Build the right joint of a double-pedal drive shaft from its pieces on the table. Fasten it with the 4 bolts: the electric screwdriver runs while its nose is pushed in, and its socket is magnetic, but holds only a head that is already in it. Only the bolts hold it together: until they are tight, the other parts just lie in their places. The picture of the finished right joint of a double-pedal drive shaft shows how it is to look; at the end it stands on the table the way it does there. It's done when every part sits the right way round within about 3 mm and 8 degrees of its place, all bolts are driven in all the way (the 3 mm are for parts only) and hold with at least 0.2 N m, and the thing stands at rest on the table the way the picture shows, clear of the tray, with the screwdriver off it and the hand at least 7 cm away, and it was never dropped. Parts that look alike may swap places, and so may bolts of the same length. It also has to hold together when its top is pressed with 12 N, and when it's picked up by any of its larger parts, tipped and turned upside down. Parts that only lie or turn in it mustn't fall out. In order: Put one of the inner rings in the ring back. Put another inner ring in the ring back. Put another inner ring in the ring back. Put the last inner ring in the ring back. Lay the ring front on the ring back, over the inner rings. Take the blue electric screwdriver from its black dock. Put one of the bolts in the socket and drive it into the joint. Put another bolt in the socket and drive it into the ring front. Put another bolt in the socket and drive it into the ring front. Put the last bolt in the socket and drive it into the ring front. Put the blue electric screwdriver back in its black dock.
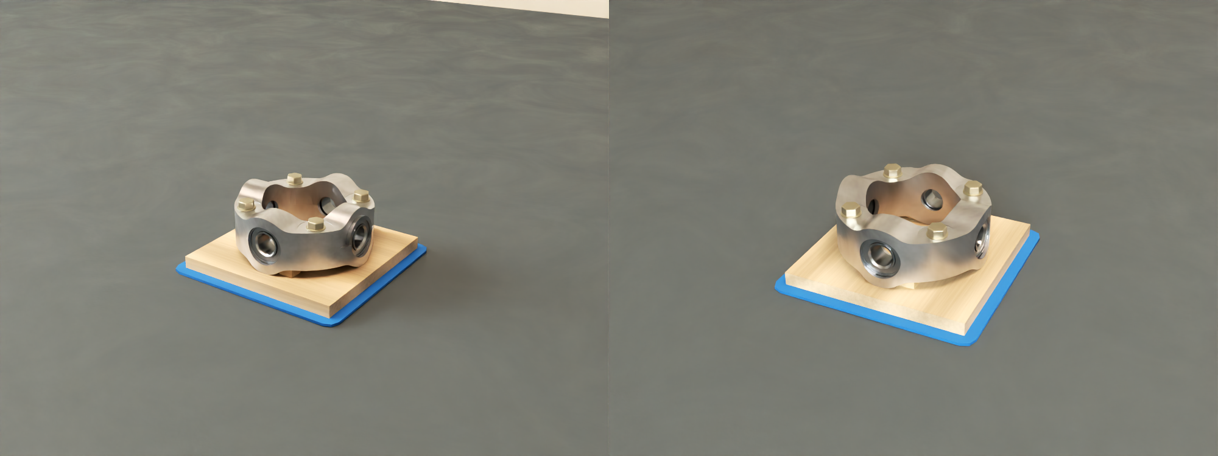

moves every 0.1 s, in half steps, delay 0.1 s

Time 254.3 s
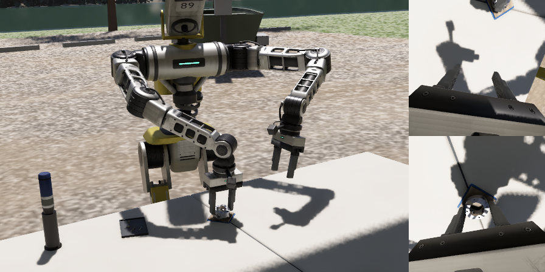C516 R509665608493599511410499456052e451581626 L558642625482598490454500589073e597563691

R498502500496500498500
R498502500494500498500
R500504500494500496500
R500504498492500495500
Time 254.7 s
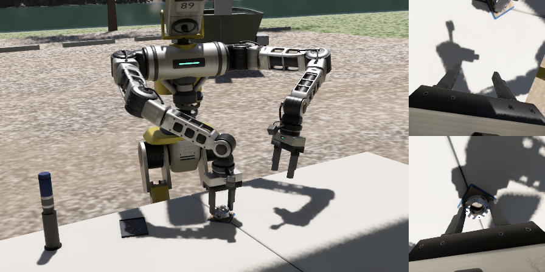C516 R509665608495600507410499455052e449580625 L558642625482598490454500589073e597563691

R500506498490500495500
R500506500490500497500
R500508500492500497500
hold
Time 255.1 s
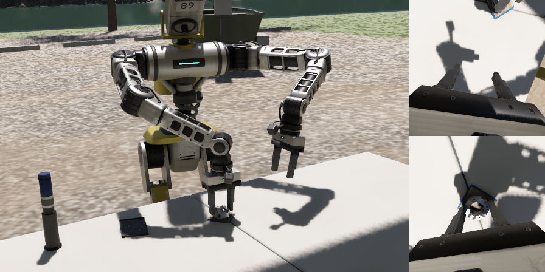C516 R509665608499600500410499455052e446579624 L558642625482598490454500589073e597563691

hold
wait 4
R498506500
R498504500500500500514
hold
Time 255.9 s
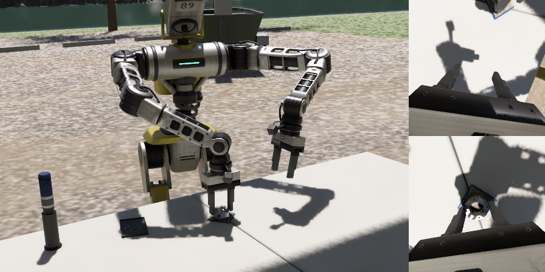C516 R509666608499600500411499455066e446579624 L558642625482598490454500589073e597563691

hold
hold
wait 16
R502502500
R502504500
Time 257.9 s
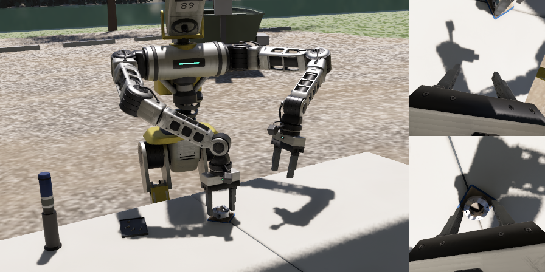C516 R508666608499600500410499455066e446579624 L558642625482598490454500589073e597563691

R502506500
R500506500500500498500
R500504500
hold
